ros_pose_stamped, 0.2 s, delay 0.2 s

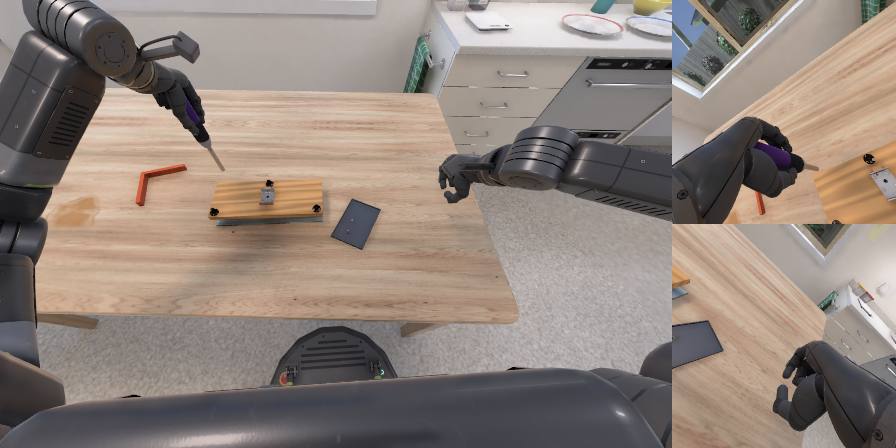R 441 -286 143, 0 0 -100, 100 0 0, 2, tips 18 34 107, 18 60 108, 7 43 74, -10 40 66, -21 39 60. L 577 276 254, 1 2 -100, -100 -9 -2, 23, tips 16 -27 124, 24 -64 125, 6 -66 124, -10 -43 56, -22 -42 50. Base. Head -3 53. Camera 108 -5 558, 53 -4 -85, -6 -100 0
right_pose: {position: {x: 0.4414, y: -0.2856, z: 0.1427}, orientation: {x: -0.706, y: -0.708, z: 0.000, w: 0.003}}
right_gripper: {position: 0.0025}
right_thumb: {thumb_x: 0.0176, thumb_y: 0.0341, thumb_z: 0.1066}
right_index: {index_x: 0.0185, index_y: 0.0600, index_z: 0.1078}
right_middle: {middle_x: 0.0066, middle_y: 0.0432, middle_z: 0.0737}
right_ring: {ring_x: -0.0097, ring_y: 0.0400, ring_z: 0.0661}
right_little: {little_x: -0.0212, little_y: 0.0391, little_z: 0.0595}
left_pose: {position: {x: 0.5771, y: 0.2764, z: 0.2543}, orientation: {x: -0.740, y: 0.673, z: 0.000, w: 0.011}}
left_gripper: {position: 0.0225}
left_thumb: {thumb_x: 0.0159, thumb_y: -0.0275, thumb_z: 0.1235}
left_index: {index_x: 0.0236, index_y: -0.0638, index_z: 0.1248}
left_middle: {middle_x: 0.0064, middle_y: -0.0662, middle_z: 0.1244}
left_ring: {ring_x: -0.0102, ring_y: -0.0429, ring_z: 0.0558}
left_little: {little_x: -0.0219, little_y: -0.0419, little_z: 0.0504}
base: {forward: 0.0000, left: 0.0000, turn_left: 0.000}
head: {pan: -0.059, tilt: 0.922}

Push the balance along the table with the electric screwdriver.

right_pose: {position: {x: 0.4409, y: -0.2855, z: 0.1429}, orientation: {x: -0.706, y: -0.708, z: -0.001, w: 0.003}}
right_gripper: {position: 0.0027}
right_thumb: {thumb_x: 0.0176, thumb_y: 0.0338, thumb_z: 0.1063}
right_index: {index_x: 0.0178, index_y: 0.0606, index_z: 0.1083}
right_middle: {middle_x: 0.0066, middle_y: 0.0433, middle_z: 0.0731}
right_ring: {ring_x: -0.0097, ring_y: 0.0400, ring_z: 0.0662}
right_little: {little_x: -0.0211, little_y: 0.0392, little_z: 0.0600}
left_pose: {position: {x: 0.5756, y: 0.2368, z: 0.2495}, orientation: {x: -0.684, y: 0.709, z: -0.132, w: 0.112}}
left_gripper: {position: 0.0072}
left_thumb: {thumb_x: 0.0160, thumb_y: -0.0485, thumb_z: 0.1166}
left_index: {index_x: 0.0218, index_y: -0.0547, index_z: 0.1218}
left_middle: {middle_x: 0.0062, middle_y: -0.0552, middle_z: 0.1196}
left_ring: {ring_x: -0.0102, ring_y: -0.0428, ring_z: 0.0557}
left_little: {little_x: -0.0215, little_y: -0.0420, little_z: 0.0503}
base: {forward: 0.0000, left: -0.0001, turn_left: 0.000}
